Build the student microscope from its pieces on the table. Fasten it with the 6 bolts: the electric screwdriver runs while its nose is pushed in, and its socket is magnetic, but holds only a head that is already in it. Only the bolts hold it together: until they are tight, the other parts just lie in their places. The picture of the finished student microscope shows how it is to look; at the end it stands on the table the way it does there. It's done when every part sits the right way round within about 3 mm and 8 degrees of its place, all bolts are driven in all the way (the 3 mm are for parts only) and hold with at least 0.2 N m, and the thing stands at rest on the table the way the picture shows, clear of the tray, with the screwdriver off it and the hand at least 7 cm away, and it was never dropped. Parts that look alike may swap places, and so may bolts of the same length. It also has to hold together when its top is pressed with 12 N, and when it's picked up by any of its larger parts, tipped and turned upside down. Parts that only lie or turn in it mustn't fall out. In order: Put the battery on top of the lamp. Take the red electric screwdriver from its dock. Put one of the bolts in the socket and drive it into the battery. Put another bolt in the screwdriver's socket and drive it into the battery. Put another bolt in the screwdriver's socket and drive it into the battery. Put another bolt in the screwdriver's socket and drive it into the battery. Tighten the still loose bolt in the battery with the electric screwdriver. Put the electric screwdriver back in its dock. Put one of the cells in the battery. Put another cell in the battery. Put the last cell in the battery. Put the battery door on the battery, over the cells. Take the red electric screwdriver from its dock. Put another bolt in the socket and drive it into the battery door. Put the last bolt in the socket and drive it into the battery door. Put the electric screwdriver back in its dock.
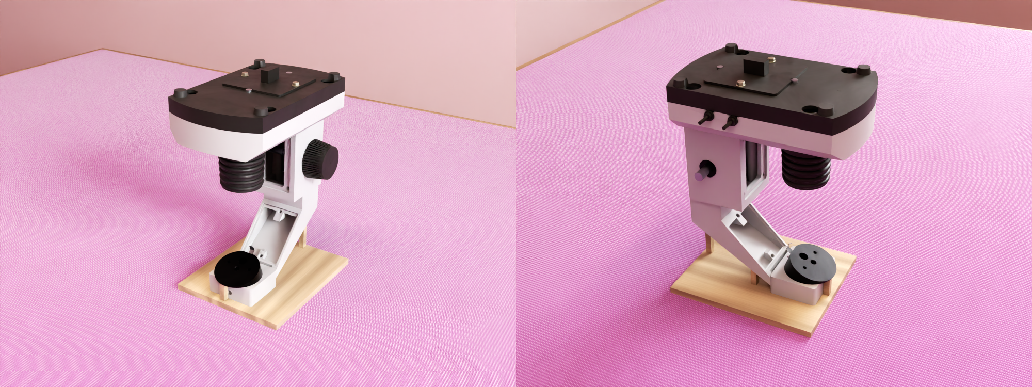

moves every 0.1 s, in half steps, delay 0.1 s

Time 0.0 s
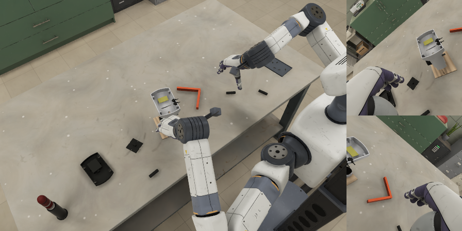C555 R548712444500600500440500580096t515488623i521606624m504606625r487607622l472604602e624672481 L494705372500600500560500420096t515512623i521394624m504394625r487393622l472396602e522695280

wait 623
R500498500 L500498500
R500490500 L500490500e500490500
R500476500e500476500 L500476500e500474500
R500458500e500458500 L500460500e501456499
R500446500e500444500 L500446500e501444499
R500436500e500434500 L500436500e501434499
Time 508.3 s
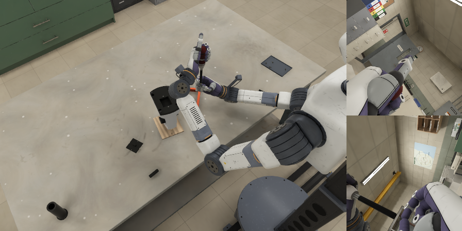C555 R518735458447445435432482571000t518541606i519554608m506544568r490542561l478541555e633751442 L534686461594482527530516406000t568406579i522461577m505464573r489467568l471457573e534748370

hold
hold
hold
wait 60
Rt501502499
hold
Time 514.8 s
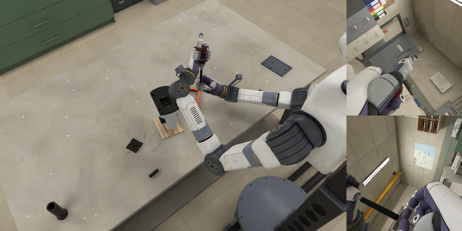C555 R519734458447445435432482571000t518541606i519554608m506544568r490542561l478541555e633751442 L534686461594482527530516406000t568406579i522461577m505464573r489467568l471457573e534748370

hold
hold
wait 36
Rt500502499
hold
hold
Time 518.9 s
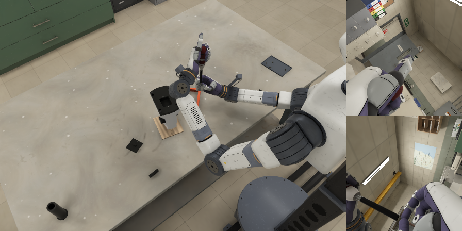C555 R519734458447445435432482571000t518541606i519553608m506544568r490542561l478541555e633751442 L534686461594482527530516406000t568406579i522461577m505464573r489467568l471457573e534748370

hold
R500498500500502500500
R500496500500502503500
R499494499502502504500
R499492499502502504500
R499492499
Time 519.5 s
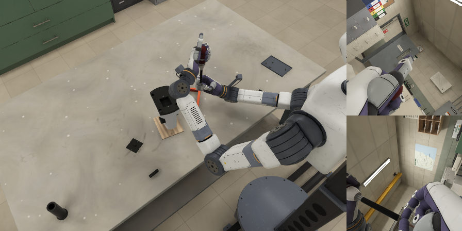C555 R518734457448444435433481571000t518541606i519554608m506544568r490542561l478541555e632751441 L534686461594482527530516406000t568406579i522461577m505464573r489467568l471457573e534748370

R499492499500502500500
R499494499
R499496499501502499500
R497496500503500497500
R497496500503500494500
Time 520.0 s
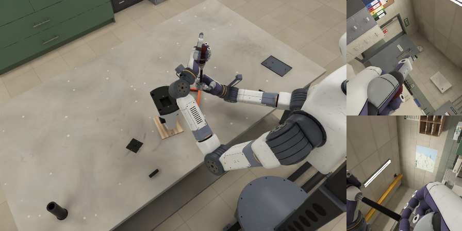C555 R518733457446445436434480572000t517541606i519554608m506544568r490542561l478541555e633751441 L534686461595482527530516406000t568406579i522461577m505464573r489467568l471457573e534748370

R500496500504500493500
R504496498504500490500
R504496498504500490500
R503496500504500490500
R501498501504500493500
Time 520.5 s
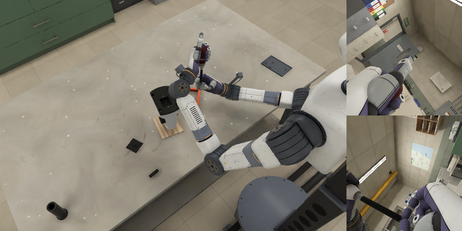C555 R518733457443450434432483572000t516541606i519554608m506544568r490542561l478541555e637752443 L534686461595482527530516406000t568406579i522461577m505464573r489467568l471457573e534748370

R501502501503500494500e507504498
R501506499
R501510499
R501524499
R500540500e493496505
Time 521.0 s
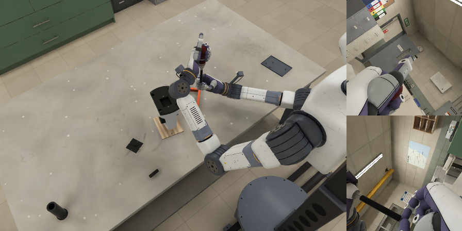C555 R518734457442453434432484571000t517541606i519554608m506544568r490542561l478541555e637752442 L534686461594482527530515406000t568406579i522461577m505464573r489467568l471457573e534748370

R499548501t501502499
R499544501e489492506
R500530500
hold
hold
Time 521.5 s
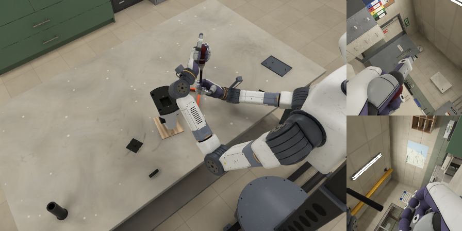C555 R518743457441453434432484571000t518541606i519554608m506544568r490542561l478541555e635751443 L534686461594482527530516406000t568406579i522461577m505464573r489467568l471457573e534748370

hold
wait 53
R501502499501500499500
R506504503508500494500
R515508511516498488500e526504516
R534508528530498479500e554504535
